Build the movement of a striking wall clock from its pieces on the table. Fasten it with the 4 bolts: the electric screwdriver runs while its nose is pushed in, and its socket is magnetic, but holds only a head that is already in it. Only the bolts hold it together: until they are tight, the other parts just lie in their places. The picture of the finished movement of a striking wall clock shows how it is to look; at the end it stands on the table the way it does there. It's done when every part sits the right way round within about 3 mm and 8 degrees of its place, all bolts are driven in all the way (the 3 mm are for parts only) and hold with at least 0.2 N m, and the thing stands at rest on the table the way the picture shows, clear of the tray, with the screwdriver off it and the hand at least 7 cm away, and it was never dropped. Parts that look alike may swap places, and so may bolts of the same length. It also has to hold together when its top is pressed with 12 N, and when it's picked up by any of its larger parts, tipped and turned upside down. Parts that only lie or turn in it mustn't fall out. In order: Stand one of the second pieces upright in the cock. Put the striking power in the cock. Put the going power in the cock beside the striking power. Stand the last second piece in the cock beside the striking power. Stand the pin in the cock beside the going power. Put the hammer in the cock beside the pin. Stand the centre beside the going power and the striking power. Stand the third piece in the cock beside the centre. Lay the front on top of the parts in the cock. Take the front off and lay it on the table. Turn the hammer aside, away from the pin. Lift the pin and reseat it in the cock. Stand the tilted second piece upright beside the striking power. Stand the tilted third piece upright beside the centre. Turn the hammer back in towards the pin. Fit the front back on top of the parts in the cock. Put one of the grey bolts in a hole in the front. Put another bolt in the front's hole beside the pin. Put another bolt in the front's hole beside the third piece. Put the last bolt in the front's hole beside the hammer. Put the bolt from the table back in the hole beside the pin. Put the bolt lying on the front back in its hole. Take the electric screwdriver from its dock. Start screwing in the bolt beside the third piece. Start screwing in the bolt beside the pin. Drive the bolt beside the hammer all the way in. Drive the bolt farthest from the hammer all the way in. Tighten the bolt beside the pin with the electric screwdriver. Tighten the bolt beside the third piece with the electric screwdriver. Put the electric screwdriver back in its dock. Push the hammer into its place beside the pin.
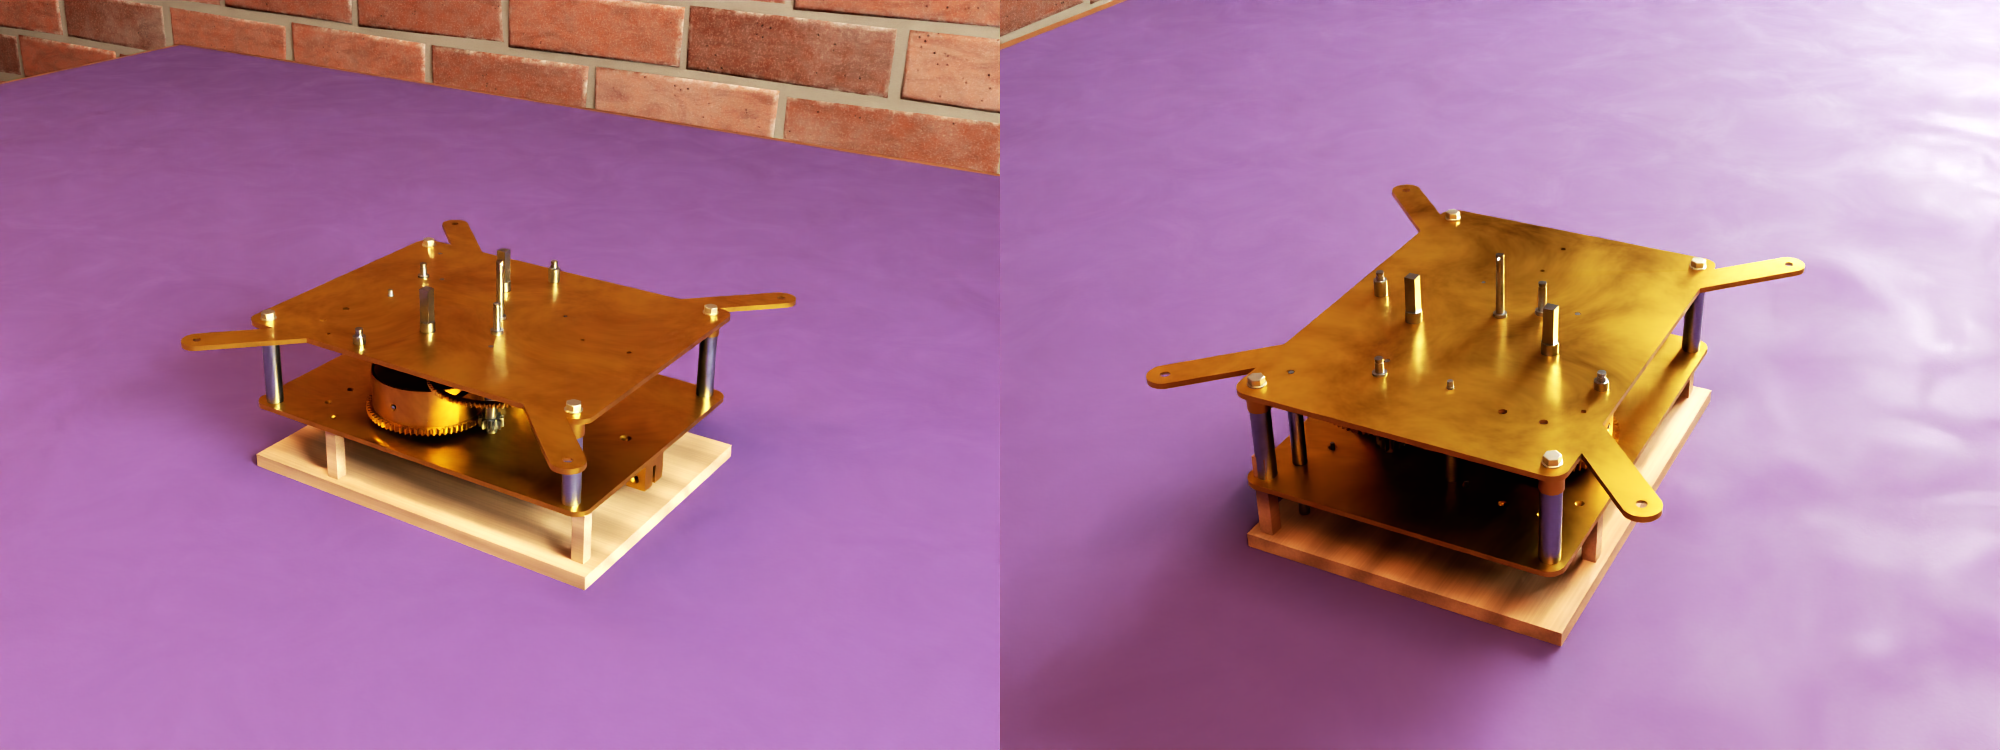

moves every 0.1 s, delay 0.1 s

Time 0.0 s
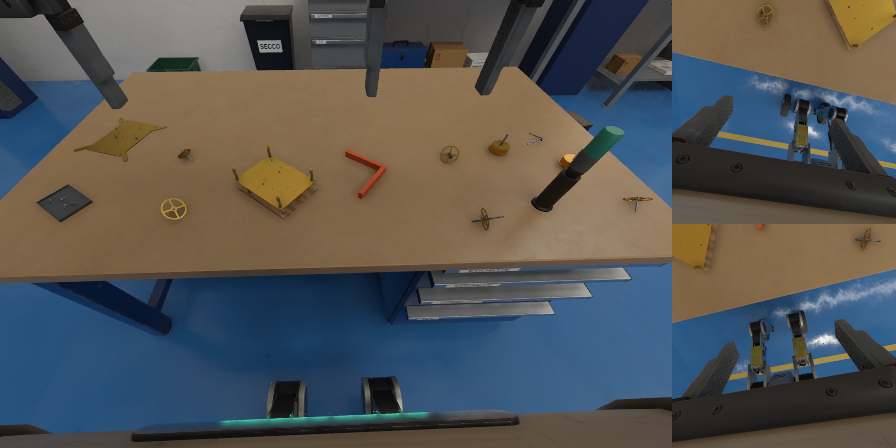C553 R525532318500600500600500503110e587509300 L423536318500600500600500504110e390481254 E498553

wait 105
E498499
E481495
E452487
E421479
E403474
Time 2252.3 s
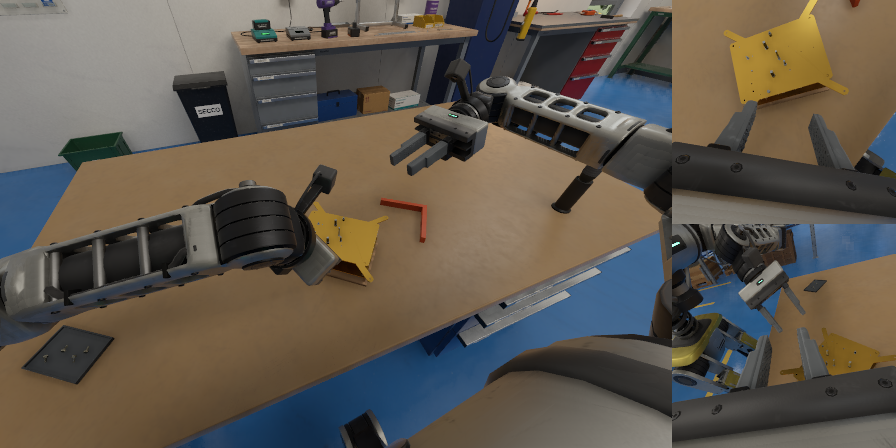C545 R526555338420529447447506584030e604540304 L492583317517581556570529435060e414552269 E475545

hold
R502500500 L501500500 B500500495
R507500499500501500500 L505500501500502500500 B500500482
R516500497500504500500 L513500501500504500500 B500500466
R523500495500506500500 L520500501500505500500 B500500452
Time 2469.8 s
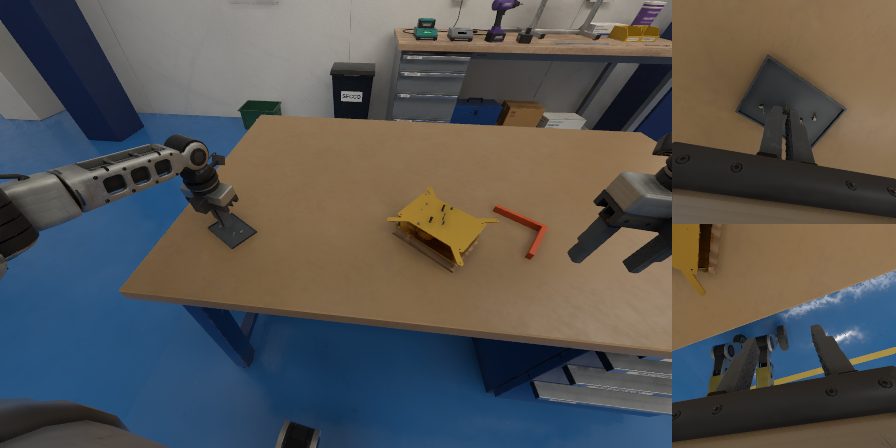C545 R596573302500600500597500476060e627530238 L427616366503600508594500467006e398548296 E514545

L500488499
L500496500
hold
hold
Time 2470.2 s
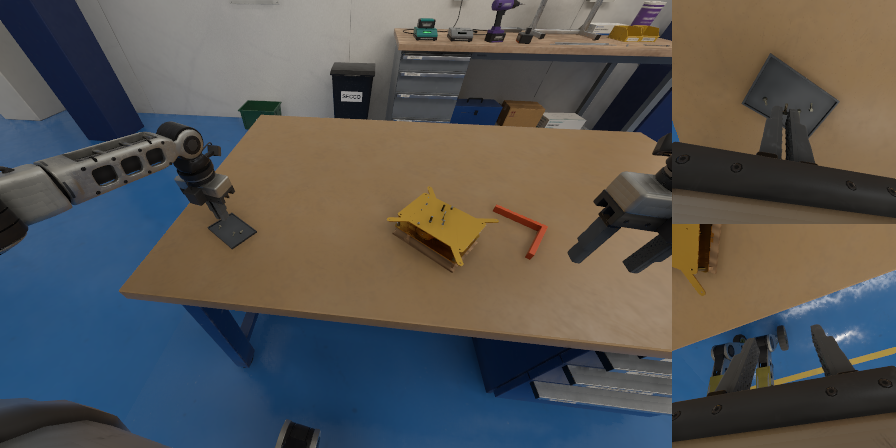C545 R596573302500600500597500476060e627530238 L427611366503600508594500467006e397547296 E514545

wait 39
L506499499501505499500
L514498497502511498500
L518499496503514498500
L520500496503515498500
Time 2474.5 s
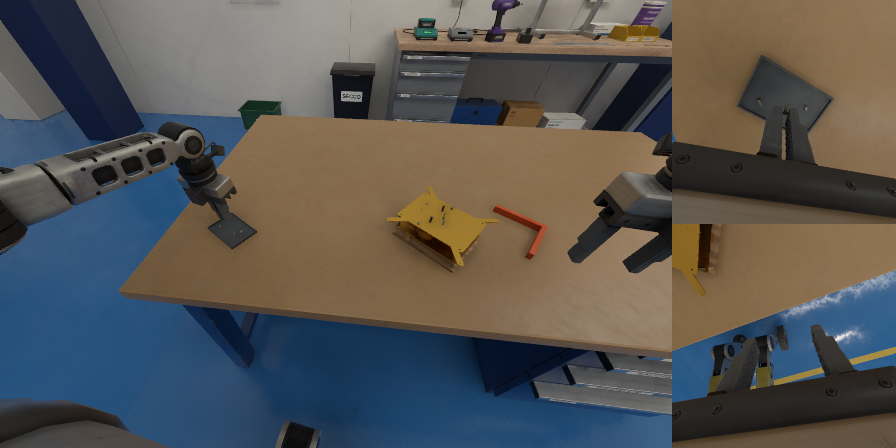C545 R596573302500600500597500476060e627530238 L430610365505599509591500460006e397547295 E514545

L521499495504516497500
L522498495505517497500
L523497495505518497500
L524497496505518498500
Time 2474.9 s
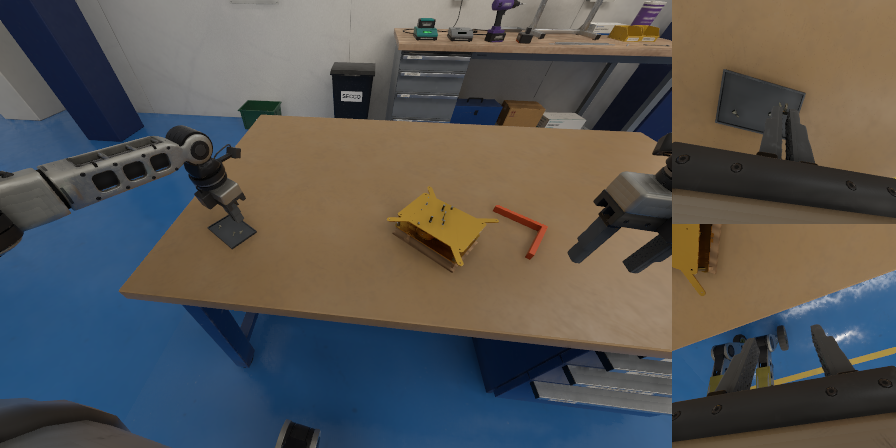C545 R596573302500600500597500476060e627530238 L439610363511598514579500439006e396547294 E514545

L525498495505517498500
L525498494506517498500
L524498495506518498500
L523497496507518498500e501498502
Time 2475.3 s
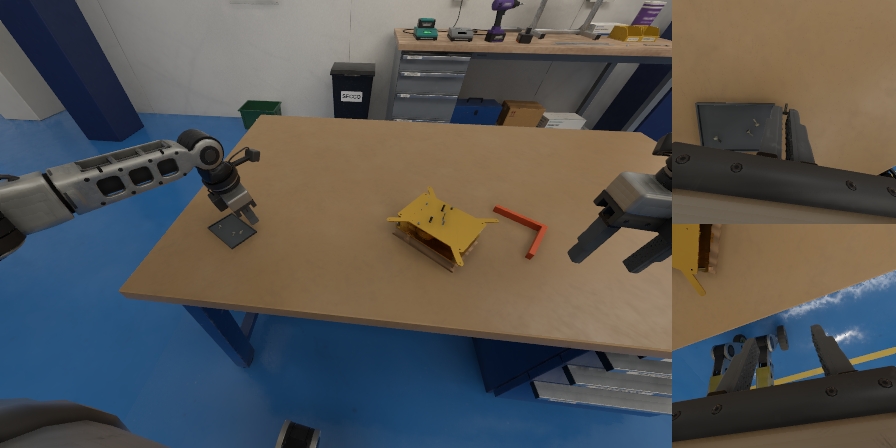C545 R596573302500600500597500476060e627530238 L450609361518597518560503420006e396548294 E514545

L523497495507517499500
L522497495507516499500
L523498495507517499500
L523498496508517499500
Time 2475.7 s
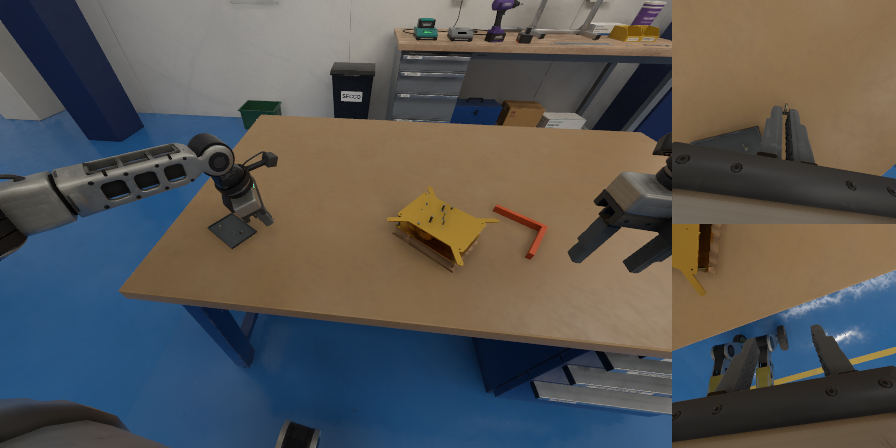C545 R596573302500600500597500476060e627530238 L460607359525594522537512408006e397548295 E514545

L524498496508516499500
L524498495508516500500
L524497495509516500500
L524497495509516500500
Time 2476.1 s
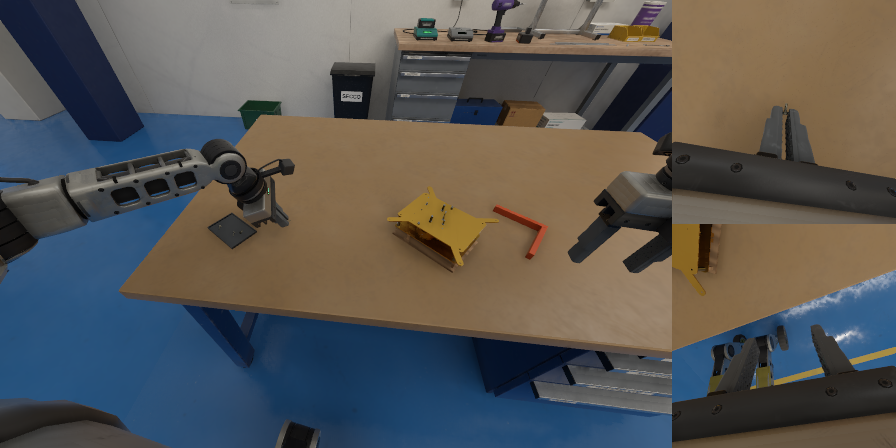C545 R596573302500600500597500476060e627530238 L470606357532591526513523404006e398550296 E514545

L523497494509516500500
L523497495510516500500
L522497495510516500500
L522498494510515501500
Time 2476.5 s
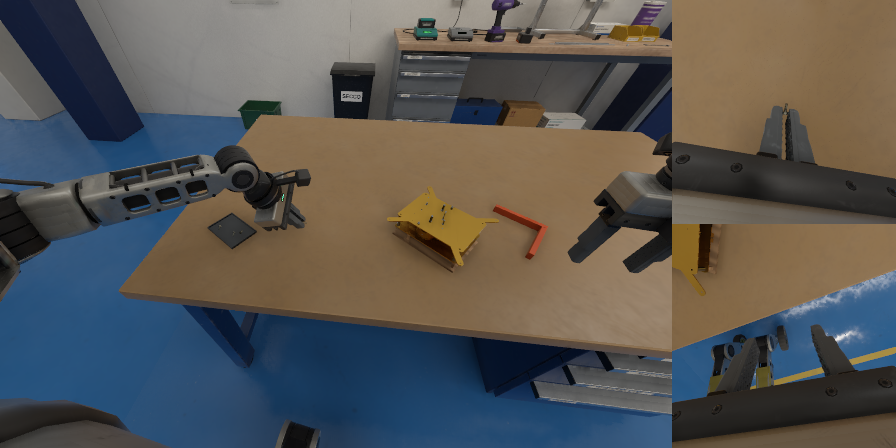C545 R596573302500600500597500476060e627530238 L481605355539587530489537408006e400551297 E514545

L522498494510515501500
L522497495511515501500
L522497496511515501500
L523497495511515501500
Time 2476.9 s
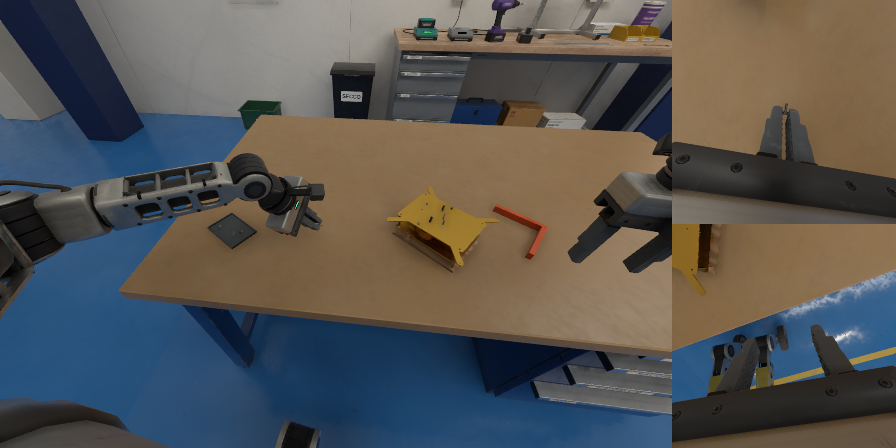C545 R596573302500600500597500476060e627530238 L490604353545583534468550419006e403553299 E514545

L523497495511514501500
L523497495512514502500
L523497496512514502500e510500507
L524497496512514502500
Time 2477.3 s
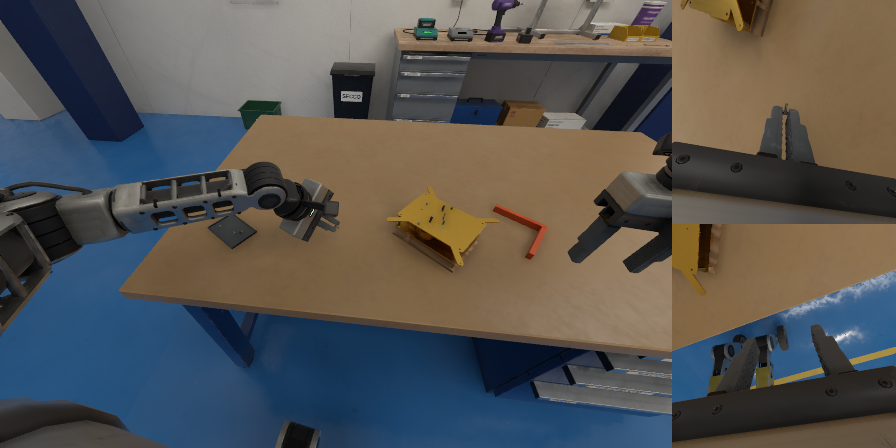C545 R596573302500600500597500476060e627530238 L501603350551578537451561438006e407554301 E514545

L524496495513513502500
L525496494513513502500
L524496494513513502500
L523496495513512502500
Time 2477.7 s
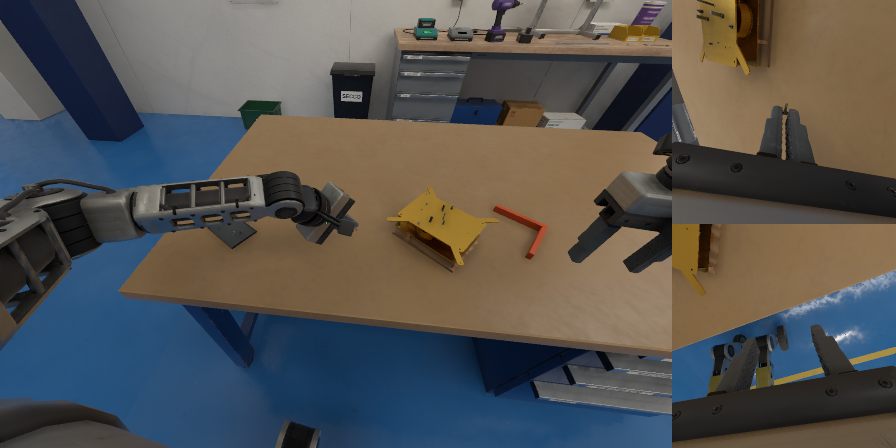C545 R596573302500600500597500476060e627530238 L511601348556572540438569462006e412555304 E514545

L523496494513512502500
L522497495514512503500
L522497496514512503500
L523498495514512503500
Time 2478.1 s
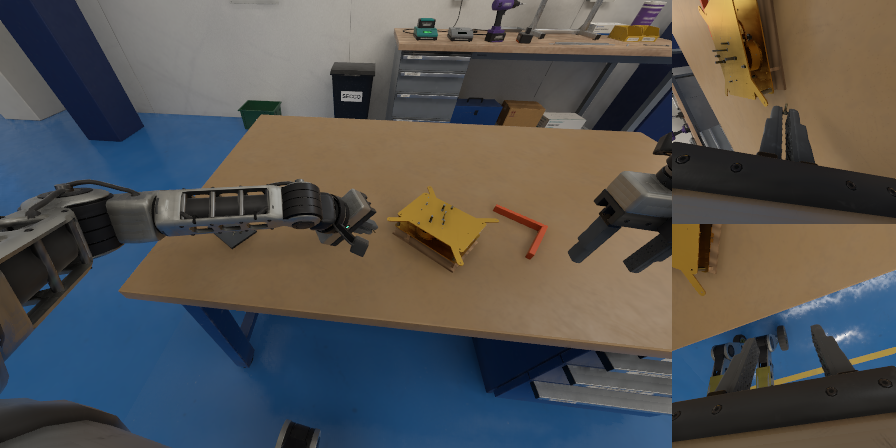C545 R596573302500600500597500476060e627530238 L522600346561566543431571489006e418557306 E514545

L523497495514511503500
L523496495514510503500
L523495495515510503500
L523495496515511503500
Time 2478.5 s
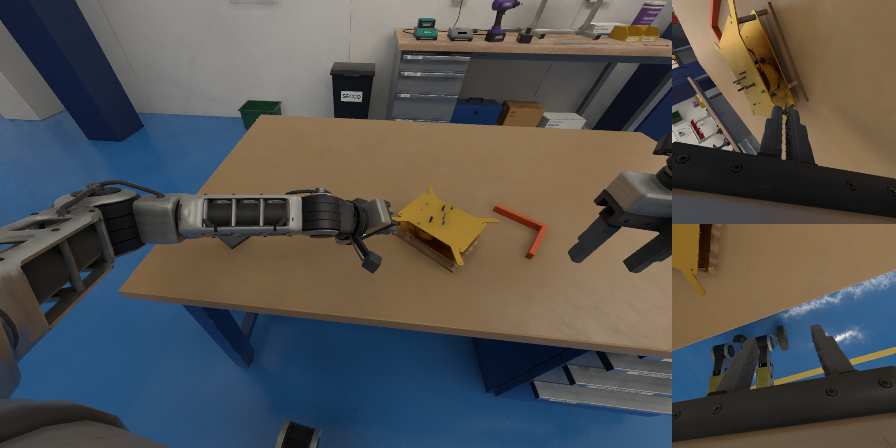C545 R596573302500600500597500476060e627530238 L532598344566559546428567516006e424558308 E514545

L523496495515510504500
L522498495515509504500
L522498495516509503500
L522497495516510503500
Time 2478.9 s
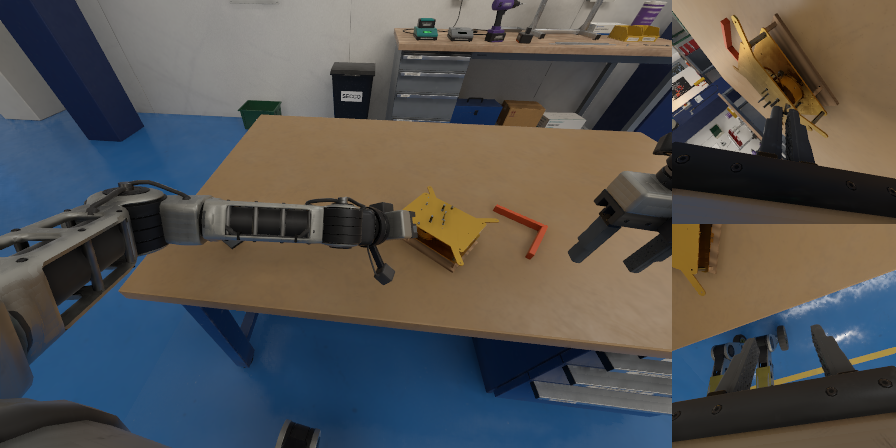C545 R596573302500600500597500476060e627530238 L542597342570552549429556542006e432559310 E514545

L522496494515509504500
L521495494516508504500
L522496495516508504500
L524497496516508504500
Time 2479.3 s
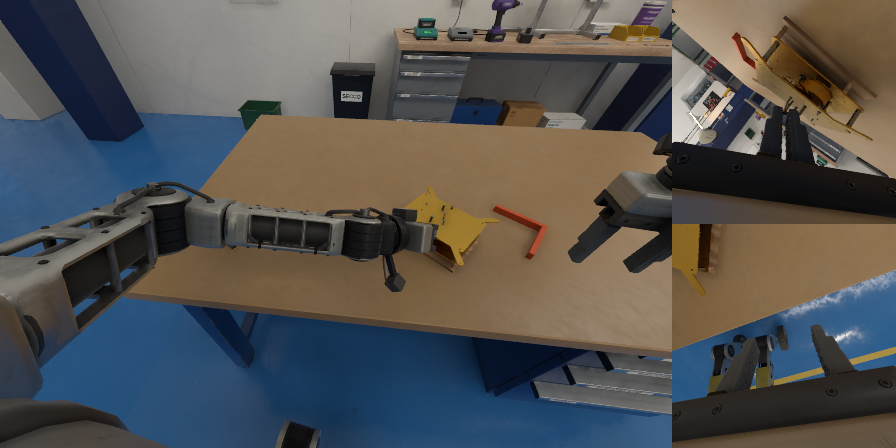C545 R596573302500600500597500476060e627530238 L552595339574545550433539563006e439560311 E514545

L524497496516507505500
L523497495516507504500
L522497494516507504500
L521499495516506504500
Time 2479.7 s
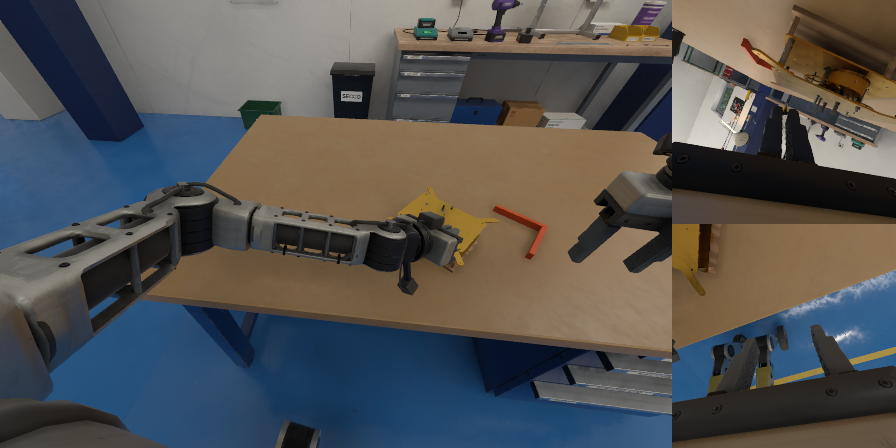C545 R596573302500600500597500476060e627530238 L562594338577537552440517578006e448560311 E514545

L515507496512504503500
L507517497506502502500
L501514498
hold
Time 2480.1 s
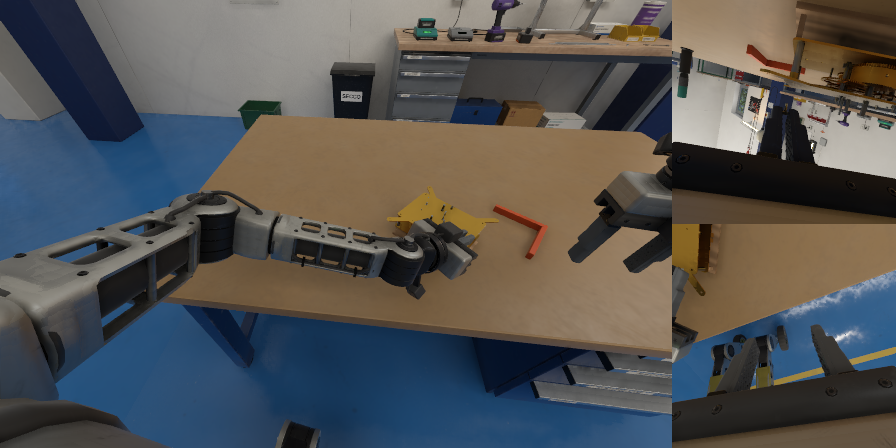C545 R596573302500600500597500476060e627530238 L568596336579532553444501583006e455563309 E514545

L500501500
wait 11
L500501500
L499504501
L499507500
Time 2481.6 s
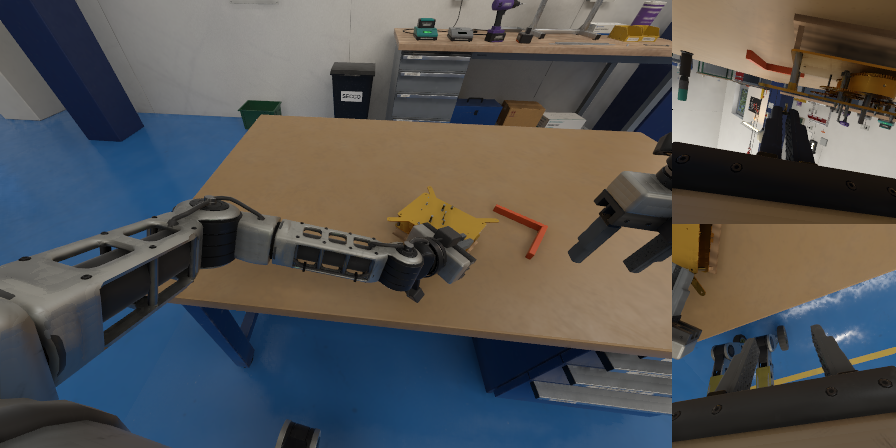C545 R596573302500600500597500476060e627530238 L569598336579532553444500583006e455564309 E514545

L499506500
L500504500
hold
L500501500
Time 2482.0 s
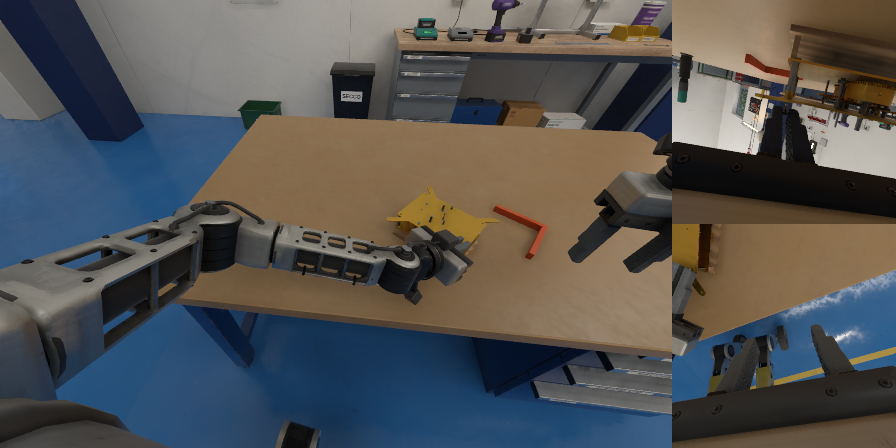C545 R596573302500600500597500476060e627530238 L568601336579532553444500583006e455565308 E514545

hold
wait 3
L500501500501500500500
hold
L500502500
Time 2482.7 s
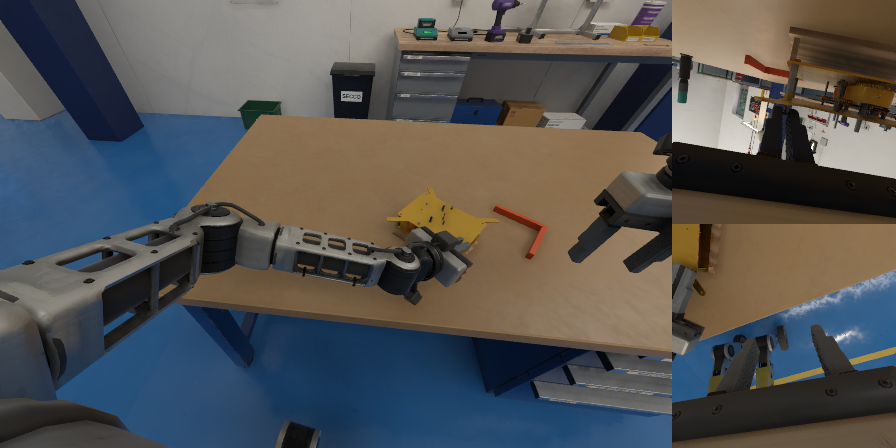C545 R596573302500600500597500476060e627530238 L568601336579531553444500583006e455566308 E514545

L500502500
hold
hold
hold
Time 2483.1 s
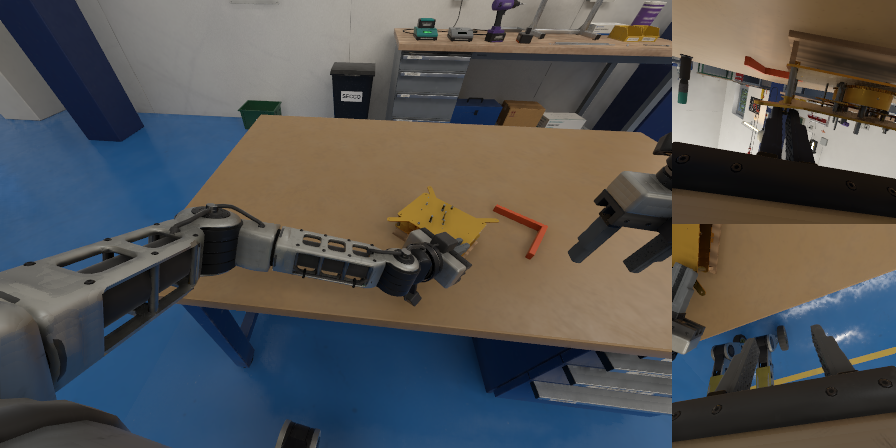C545 R596573302500600500597500476060e627530238 L568602336579531553444500583006e455566307 E514545

L500500500
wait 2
L500501500
L500502500
L500502500
L501502500
hold
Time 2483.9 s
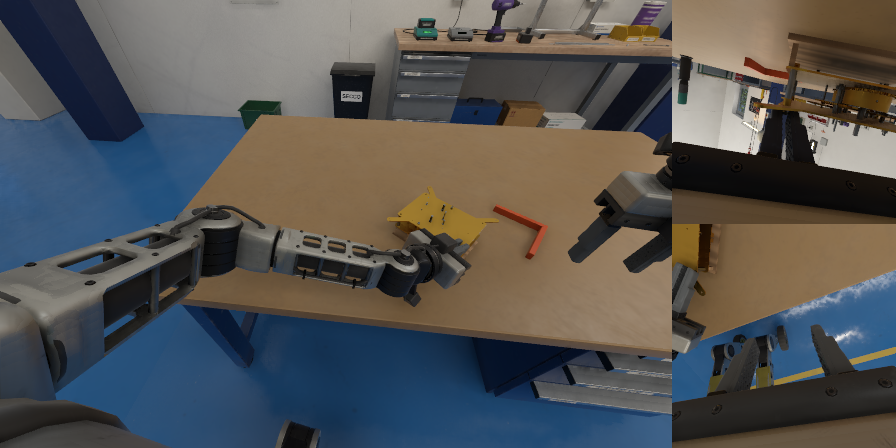C545 R596573302500600500597500476060e627530238 L568602336579531553444499583006e455567307 E514545

hold
L501502500
L501502501
L500502501
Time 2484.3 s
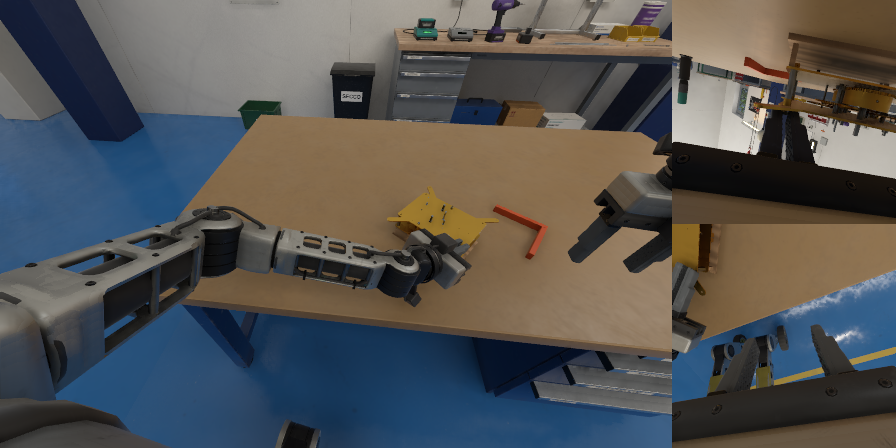C545 R596573302500600500597500476060e627530238 L568602336579531553444499583006e455567307 E514545

L499501501
L498501501
hold
L498501501
hold
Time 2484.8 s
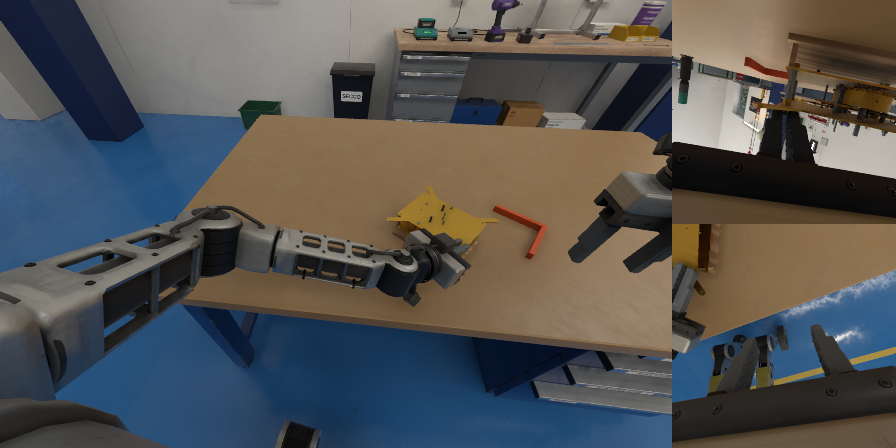C545 R596573302500600500597500476060e627530238 L568602336579531553445500583006e455567307 E514545

hold
hold
hold
hold
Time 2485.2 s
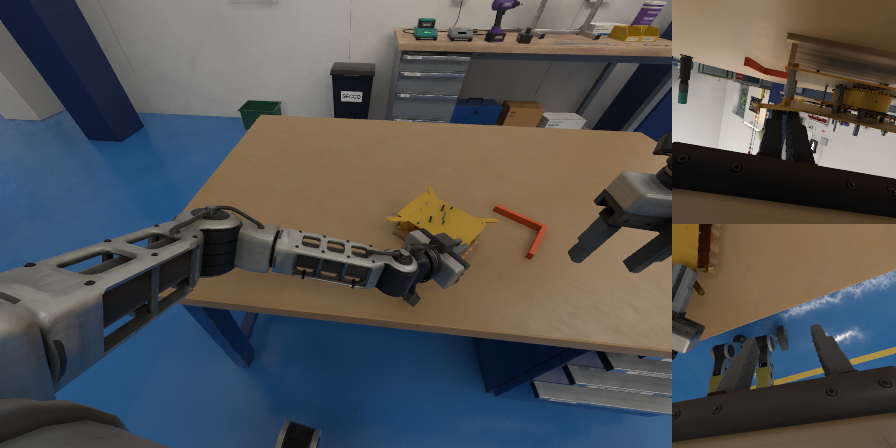C545 R596573302500600500597500476060e627530238 L568602336579531553445500583006e455567307 E514545

L499502499
hold
L499502498
hold
L500502498
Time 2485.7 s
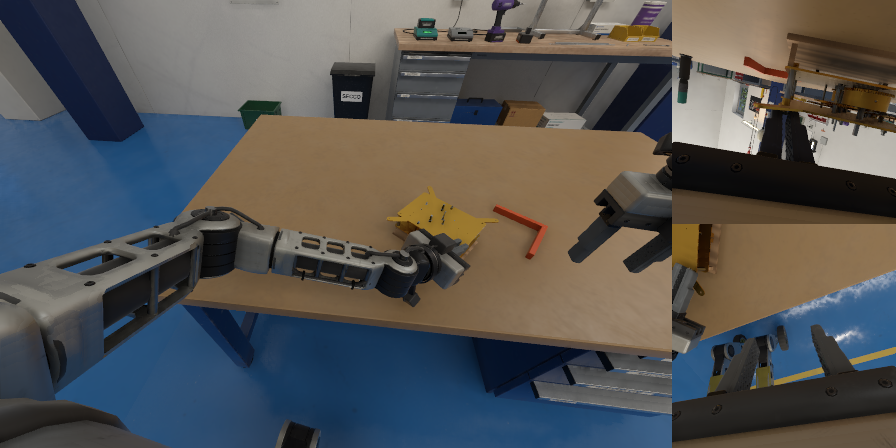C545 R596573302500600500597500476060e627530238 L568602336579531553444499583006e454567307 E514545

L501502498
L502502498
L503502498
hold
hold
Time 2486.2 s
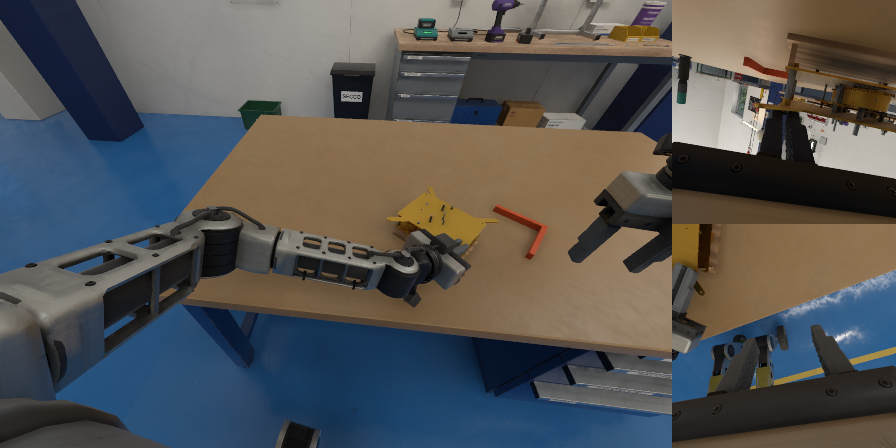C545 R596573302500600500597500476060e627530238 L568602336579531553444499583006e455567307 E514545

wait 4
L501501499
L500500499
L500500500
L500500500500500500514
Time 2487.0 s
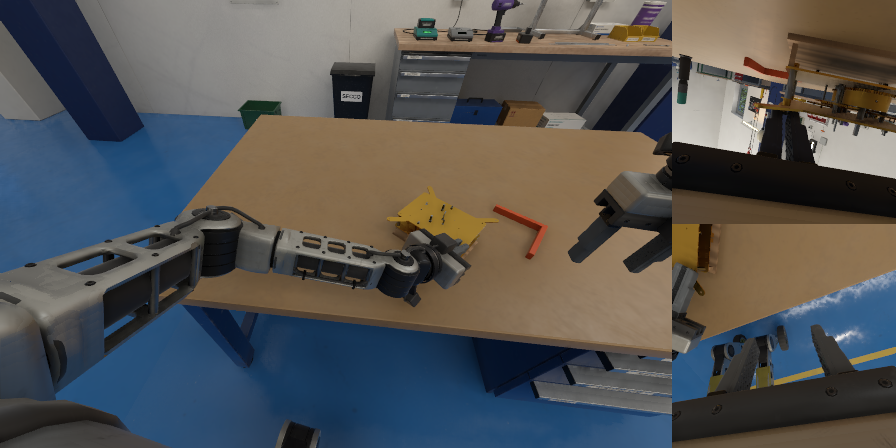C545 R596573302500600500597500476060e627530238 L568602336579531553444499583006e455567307 E514545

L500500500500500500506
hold
hold
hold
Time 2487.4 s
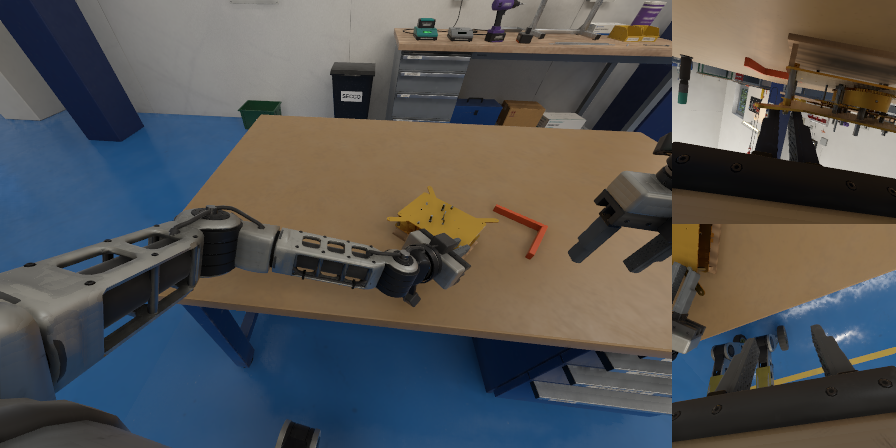C545 R596573302500600500597500476060e627530238 L568602336579531553444500583012e455567307 E514545

hold
hold
L500497499
L500491499500500500507
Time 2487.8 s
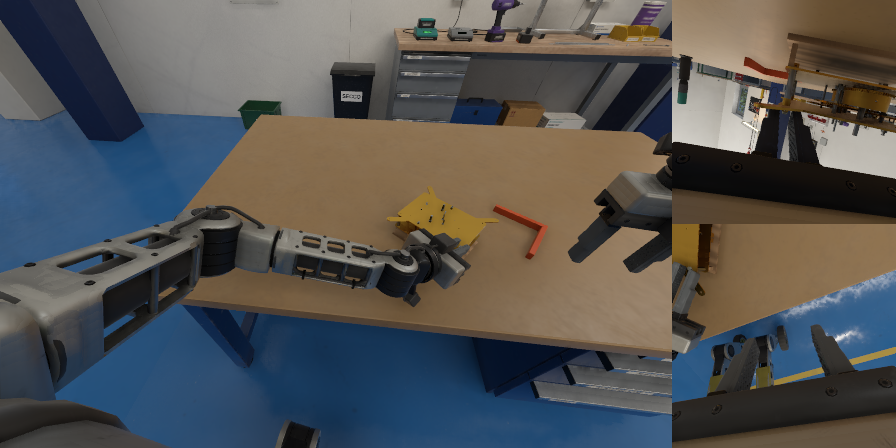C545 R596573302500600500597500476060e627530238 L568602336579531553444500583012e455567307 E514545

L497485498
L493481496500500500509
L489477494
L487474493
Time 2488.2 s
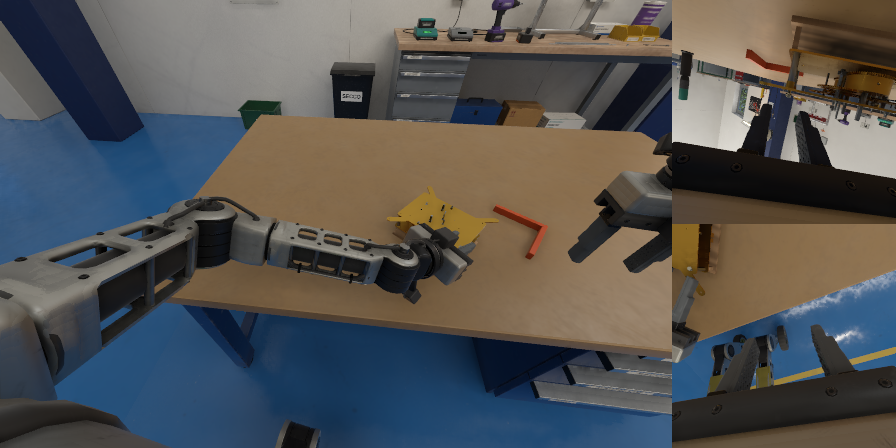C545 R596573302500600500597500476060e627530238 L566597334579531553444500583028e453563309 E514545

L490482494
hold
L500499500
hold
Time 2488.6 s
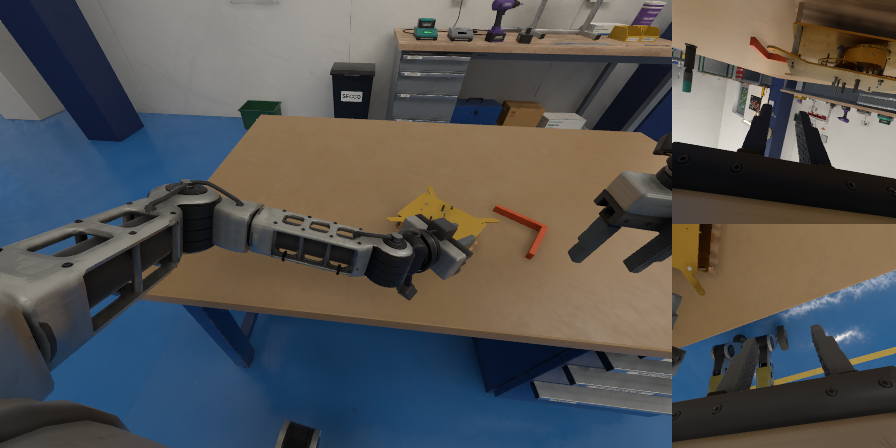C545 R596573302500600500597500476060e627530238 L562589332579531553444500583028e448559312 E514545

hold
hold
hold
hold
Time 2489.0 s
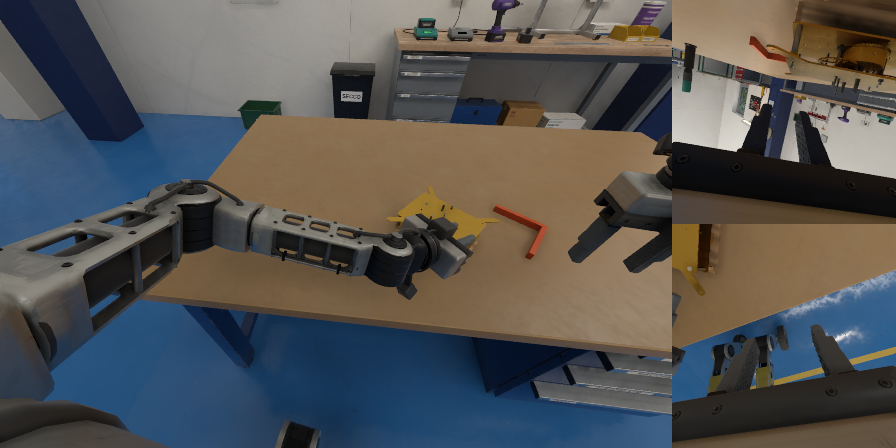C545 R596573302500600500597500476060e627530238 L562589332579531553444500583028e448559312 E514545

hold
hold
hold
hold
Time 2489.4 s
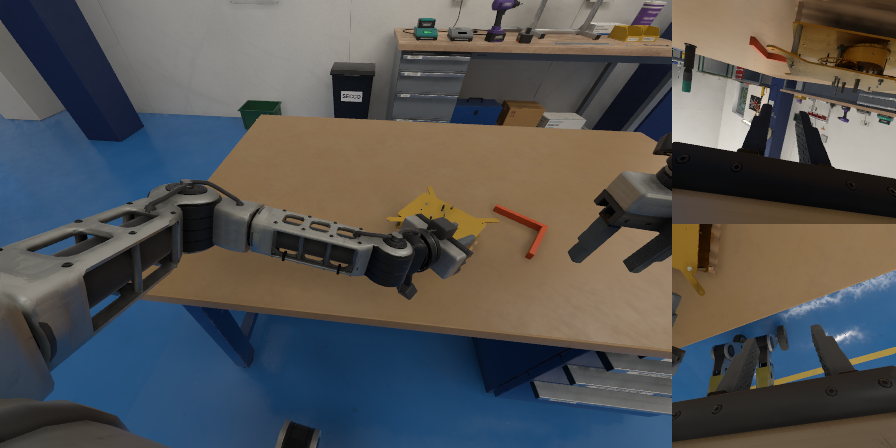C545 R596573302500600500597500476060e627530238 L562589332579531553444500583028e448559312 E514545

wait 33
L500500500500500500503
L490502502497499501500
L475504506493498503497
L461506509490496504500
L452508509488495505493
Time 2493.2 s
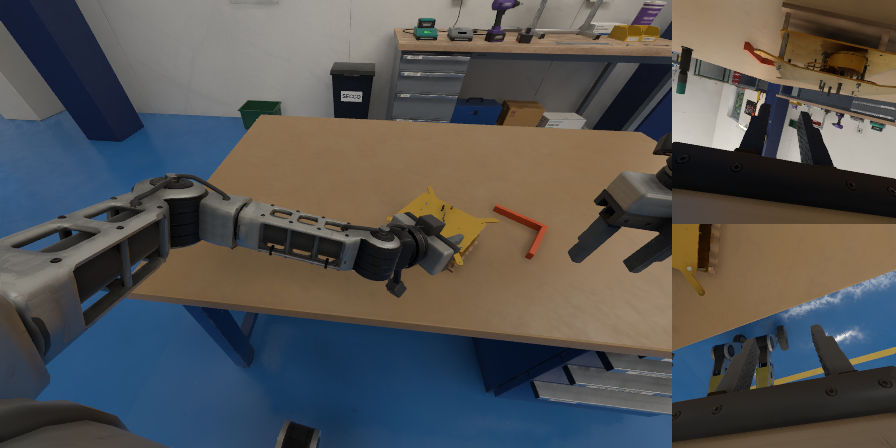C545 R596573302500600500597500476060e627530238 L555590334577537552442504582031e444557312 E514545

L449510511487495505500
L449510513487494505500
L450510513487493506500
L449509513488493506500
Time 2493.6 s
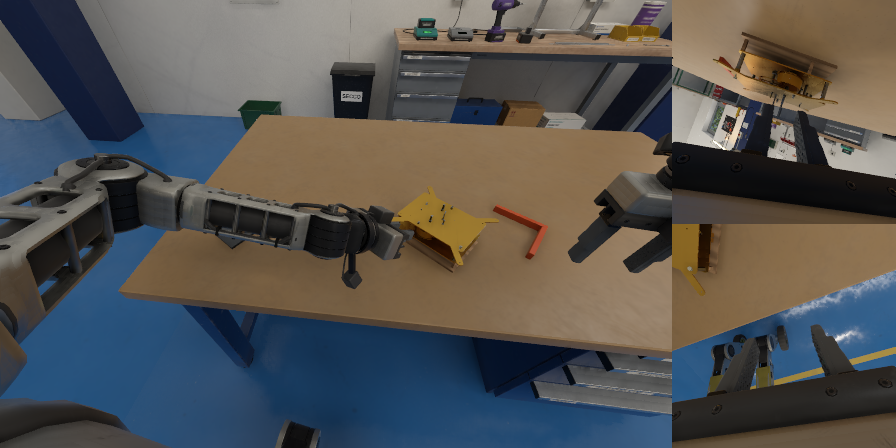C545 R596573302500600500597500476060e627530238 L533594339569552550435514574024e427550312 E514545

L449507512488493506500
L449507511488493506496
L449506511489492506500
L448507512489491507500
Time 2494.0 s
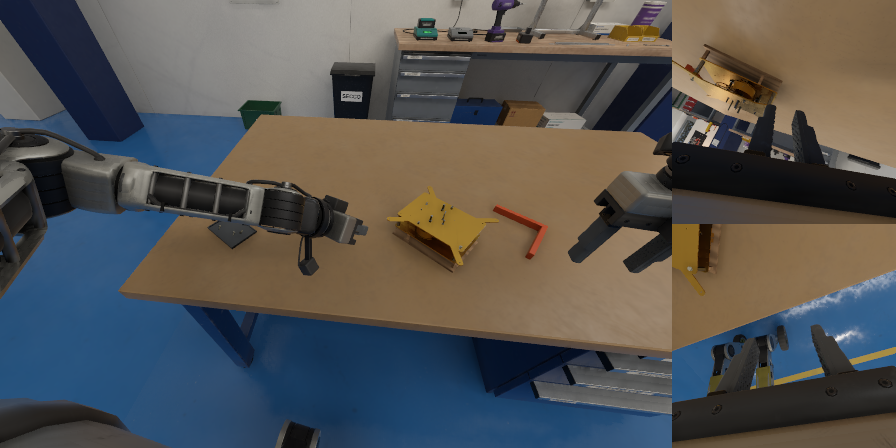C545 R596573302500600500597500476060e627530238 L510598344558567547426521563020e412540308 E514545

L449508512489491507500
L450509512489491507500
L449510512490491507500
L448508512490490507496
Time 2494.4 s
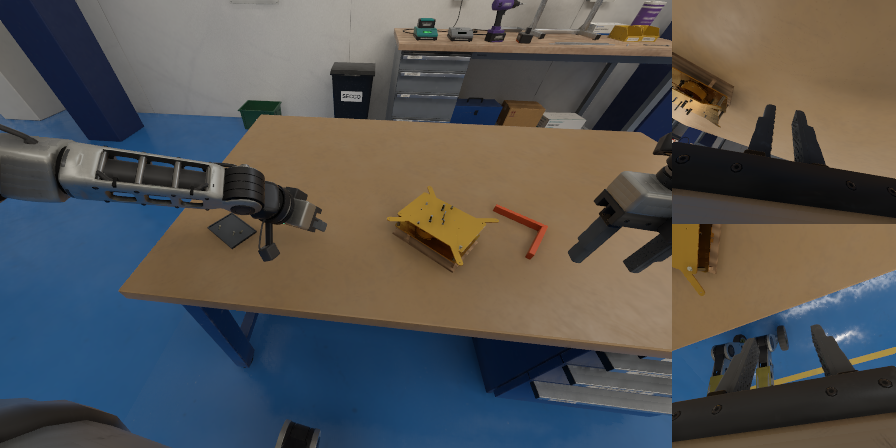C545 R596573302500600500597500476060e627530238 L488601349545579542416522549020e402532302 E514545

L447507512491490507500e485490487
L447508512491490507500
L447508512491489507500
L446507513492489508500
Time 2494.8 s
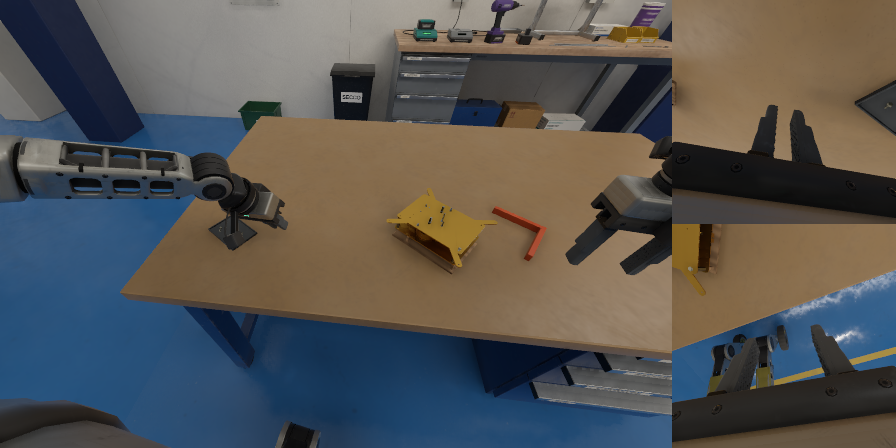C545 R596574303500600500597500476060e627530238 L467605354532587537408519535016e395530296 E514545

L446506514493489508500
L446508513493489508496
L448509513493489508500
L450509514494489508500e502498502
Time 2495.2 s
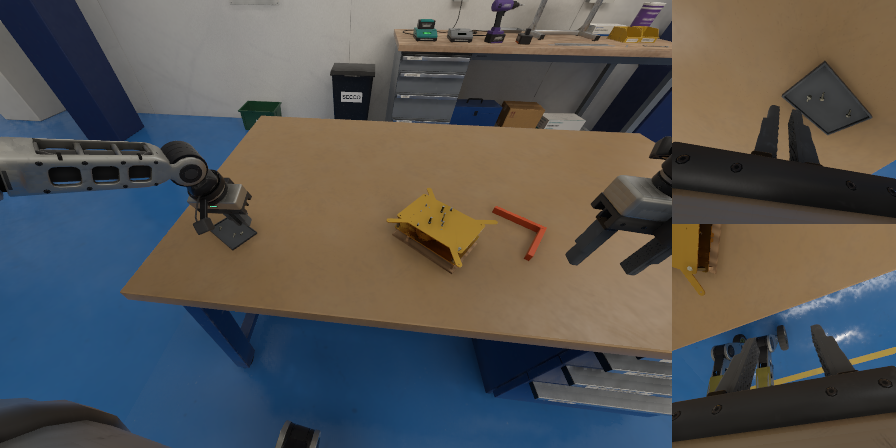C545 R596574302500600500597500476060e627530238 L441609360514595529402510515012e391530292 E514545

Re500503500 L455507512495490508500
L461506508496491507500e502500502
L474504504497494505500
L489501502
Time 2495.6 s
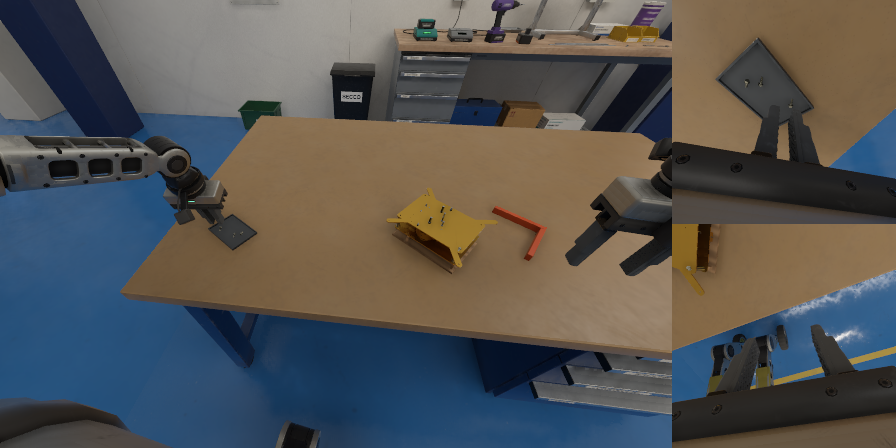C545 R596574302500600500597500476060e627531238 L424612364502597523400502501012e391530293 E514545

hold
hold
hold
hold
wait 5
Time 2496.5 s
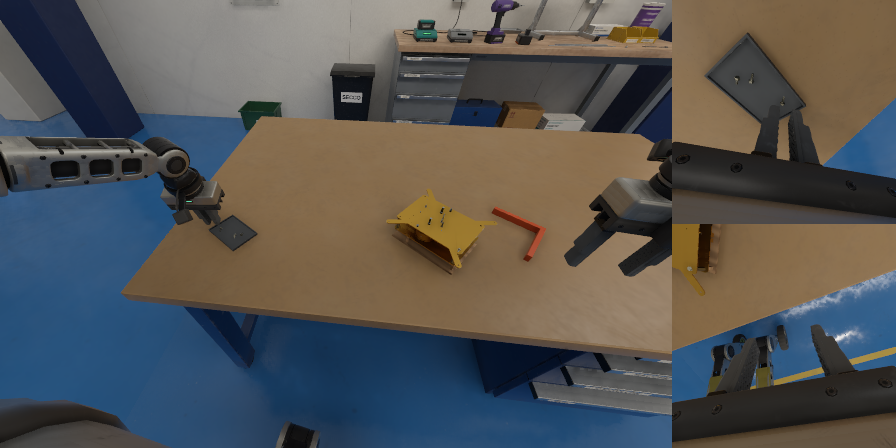C545 R596575302500600500597500476060e627531238 L421613364499597522400500499012e392530293 E514545

hold
L500502501
L501510505500499500500
L501517509500498500500
L500518510
L500516509501498500500
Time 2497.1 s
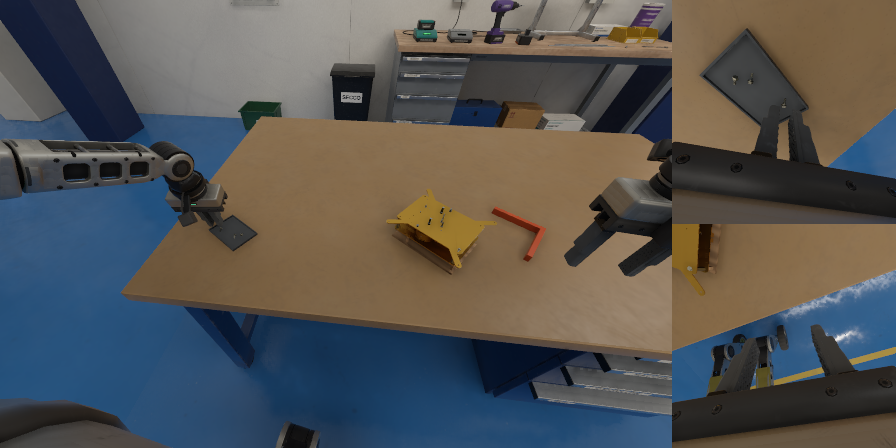C545 R596575302500600500597500476060e627531238 L421617366499597522400500498012e394532295 E514545

L500511505
L500507502500500500500
L500504500
L500504500
